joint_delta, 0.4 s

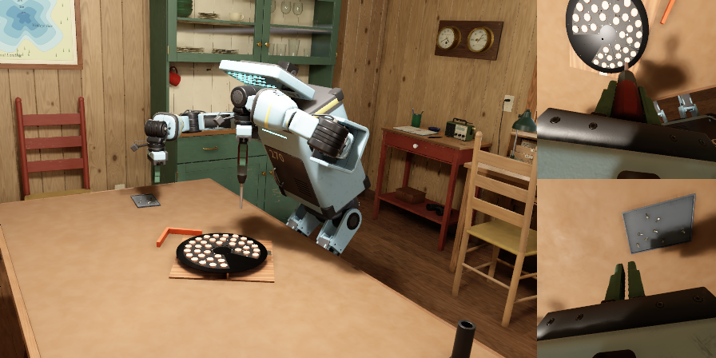R joints 104 51 -75 98 -98 95 51, 532 -298 122, 0 0 -100, -11 -99 0, 7. L joints 137 46 -83 114 -69 103 42, 424 200 315, 0 0 -100, -50 -87 0, 32. Torso joints 386. Base. Camera 1210 1521 719, -54 -79 -29, -84 54 6

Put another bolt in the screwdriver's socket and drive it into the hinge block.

R500499500500500500501501 L500501501499501501499468 B494454500
